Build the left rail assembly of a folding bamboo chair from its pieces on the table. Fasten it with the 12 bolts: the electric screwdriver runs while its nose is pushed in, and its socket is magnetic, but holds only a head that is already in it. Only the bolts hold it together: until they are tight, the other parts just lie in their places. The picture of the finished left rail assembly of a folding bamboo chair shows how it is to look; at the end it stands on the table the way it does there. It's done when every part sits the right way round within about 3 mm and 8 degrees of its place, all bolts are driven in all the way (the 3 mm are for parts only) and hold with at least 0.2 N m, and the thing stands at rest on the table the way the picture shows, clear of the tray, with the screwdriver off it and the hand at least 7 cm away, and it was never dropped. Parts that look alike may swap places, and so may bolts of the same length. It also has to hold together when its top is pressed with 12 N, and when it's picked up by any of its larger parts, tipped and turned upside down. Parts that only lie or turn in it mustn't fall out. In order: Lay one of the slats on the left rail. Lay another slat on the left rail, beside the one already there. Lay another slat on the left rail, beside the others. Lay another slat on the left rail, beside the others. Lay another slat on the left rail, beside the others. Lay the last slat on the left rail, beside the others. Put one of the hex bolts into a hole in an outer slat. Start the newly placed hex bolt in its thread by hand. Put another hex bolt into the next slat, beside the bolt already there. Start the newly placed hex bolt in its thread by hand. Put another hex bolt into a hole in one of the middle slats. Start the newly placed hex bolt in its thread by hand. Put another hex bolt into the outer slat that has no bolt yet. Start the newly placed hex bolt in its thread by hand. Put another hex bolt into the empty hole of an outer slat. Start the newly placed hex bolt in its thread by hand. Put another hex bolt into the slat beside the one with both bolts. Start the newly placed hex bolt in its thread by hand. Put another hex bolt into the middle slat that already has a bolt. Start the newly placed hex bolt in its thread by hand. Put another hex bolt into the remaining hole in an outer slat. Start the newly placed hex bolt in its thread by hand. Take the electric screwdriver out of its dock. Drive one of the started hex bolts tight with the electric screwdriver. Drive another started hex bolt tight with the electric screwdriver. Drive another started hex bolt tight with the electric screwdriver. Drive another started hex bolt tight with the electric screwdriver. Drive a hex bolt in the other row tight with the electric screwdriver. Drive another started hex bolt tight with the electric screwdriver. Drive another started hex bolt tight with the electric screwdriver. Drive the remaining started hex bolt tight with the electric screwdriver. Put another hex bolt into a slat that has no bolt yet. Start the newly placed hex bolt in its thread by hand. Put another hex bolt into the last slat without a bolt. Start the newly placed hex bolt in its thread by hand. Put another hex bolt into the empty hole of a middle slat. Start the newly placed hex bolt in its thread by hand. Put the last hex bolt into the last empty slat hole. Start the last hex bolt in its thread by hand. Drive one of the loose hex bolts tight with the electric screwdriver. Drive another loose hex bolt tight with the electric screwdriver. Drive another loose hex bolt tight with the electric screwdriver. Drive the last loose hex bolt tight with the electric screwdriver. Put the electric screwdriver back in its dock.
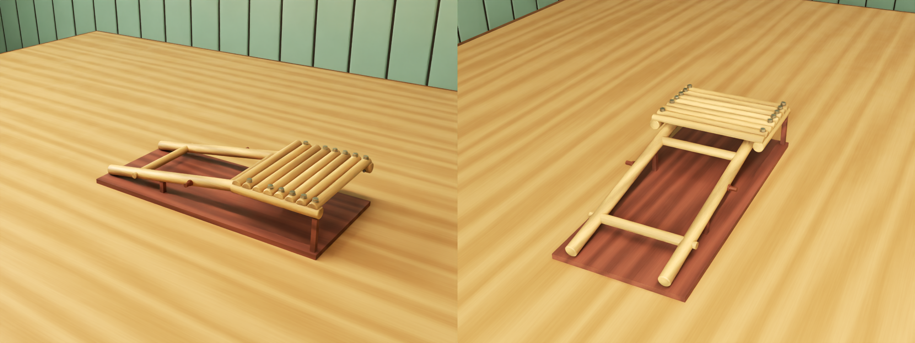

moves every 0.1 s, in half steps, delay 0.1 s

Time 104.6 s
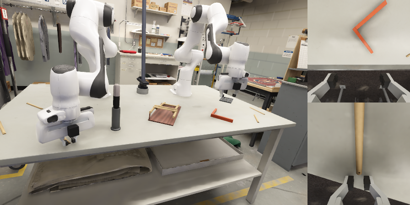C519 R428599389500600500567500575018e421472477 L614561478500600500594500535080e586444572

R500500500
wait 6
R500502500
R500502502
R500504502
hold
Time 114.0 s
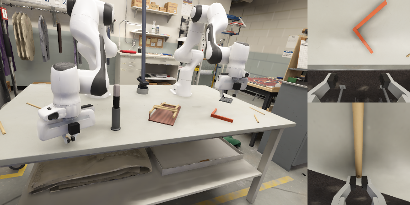C519 R429595390500600500567500575010e421470479 L614561478500600500594500535080e586444572

R519416514
R522406516500498500500
R524400517500498500500
R526394517502496500500
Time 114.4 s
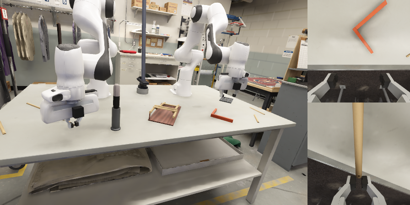C519 R432579393500600500566500575010e420459487 L614561478499600500594500535080e586444572

R526394517
R527396515502498500500
R526398517500498500500
R524398517500496500500
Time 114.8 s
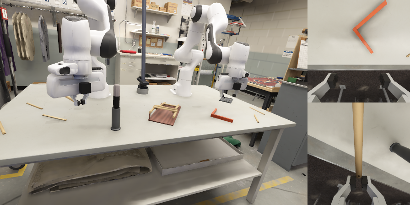C519 R438557396500600500564500577010e419450499 L614561478499600500594500535080e586444572

R528400519
R534410524502496500500
R541426529502496500500
R553444534502494500500
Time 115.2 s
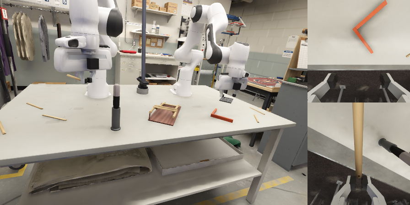C519 R444537401501600500562500578010e417443510 L614561478499600500594500535080e586444572

R566460541502492500500
R579474549500492500500
R585488553500492500500
R593498554500490500500
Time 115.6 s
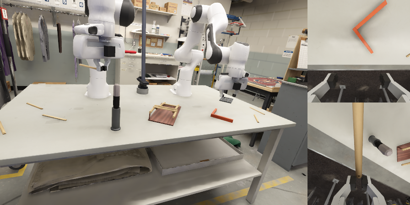C519 R456528409501600500559500581010e417440517 L614561478500600500594500535080e586444572

R591504554502490500500
R592502556502490500500
R590500558500492500500
R588498560500492500500
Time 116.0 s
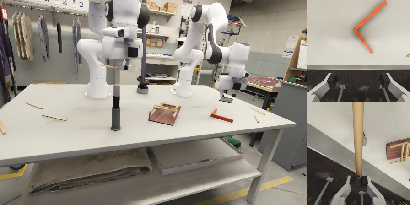C519 R475528421500600501553499585010e420440521 L614561478500600500594500535080e586444572

R588500560500490500500
R590502562500490500500
R590504564500490498500
R590500562500490498500
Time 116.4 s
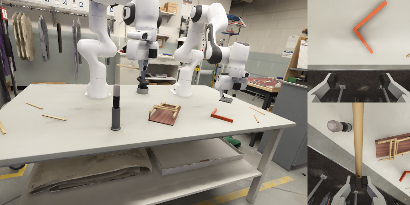C519 R494528434500600500547500588010e423439523 L614561478500600500594500535080e586444572

R588500558500490500500
R587504554500490500500
R581516549502492500500
R574532544502492498500
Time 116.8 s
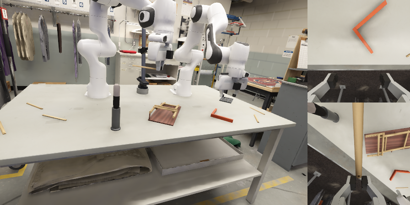C519 R512528447500600500541500591010e427440524 L614561478500600500594500535080e586444572

R566550541500492498500
R558566536500494500500
R555578532500494500500
R551586530
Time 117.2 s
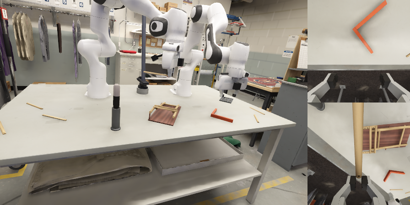C519 R526537456500600500537500593010e434444520 L614561478500600500594500535080e586444572

R547588529500494498500
R543592531
R539592528498496498500
R537588528498496498500
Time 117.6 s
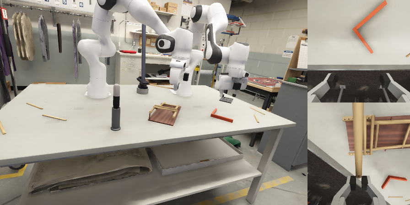C519 R536556462500600501533499594010e444450514 L614561478500600500594500535080e586444572

R532578524498496498500
R526566517500496500500
R519548508
R512530503
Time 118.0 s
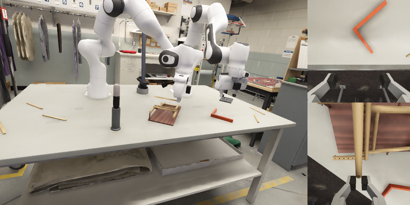C519 R543572468500600500531500595010e452458509 L614561478500600500594500535080e586444572

R506516501
hold
hold
hold
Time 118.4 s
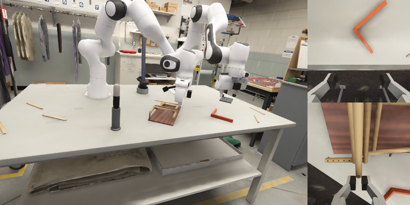C519 R545577468500600501530500595010e455461508 L614561478500600500594500535080e586444572

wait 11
R500504500
R502508500
R502514500
R504522502
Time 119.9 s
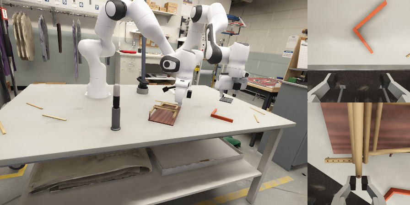C519 R545578468500600500530500595010e455461508 L614561478500600500594500535080e586444572

R504528502500498500500
R502526502
R500518500
R500512502
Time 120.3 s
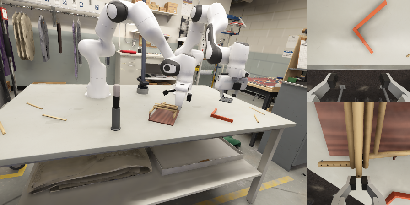C519 R545582468500600501530500596010e457464507 L614561478500600500594500535080e586444572

R500508502
hold
hold
hold
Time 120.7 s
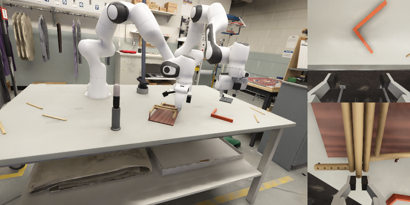C519 R545584468500600500530500596010e458465506 L614561478500600500594500535080e586444572

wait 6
R502502500
hold
R502504500
hold
R498504500
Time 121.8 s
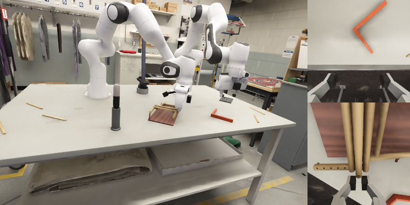C519 R546585468500600500530500596010e458465506 L614561478500600500594500535080e586444572

hold
R500504500
R502504500
hold
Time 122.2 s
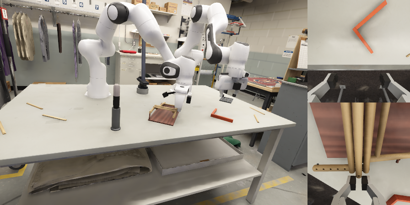C519 R546585468500600500530500596010e458465506 L614561478500600500594500535080e586444572

R500502500
R500502500
hold
R500502500
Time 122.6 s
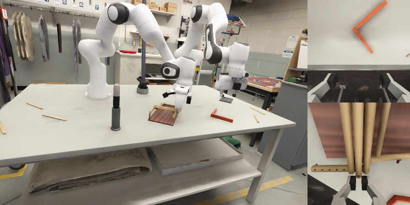C519 R546586468500600500530500596010e458466506 L614561478500600500594500535080e586444572

hold
hold
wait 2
R498500500500500500506
hold
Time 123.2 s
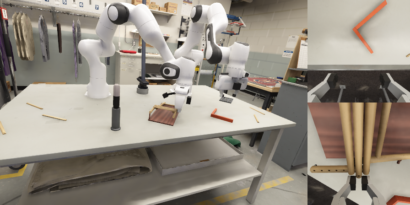C519 R546586468500600500530500596010e458466506 L614561478500600500594500535080e586444572

R500500498
hold
R500500500
R502500500
R504500498
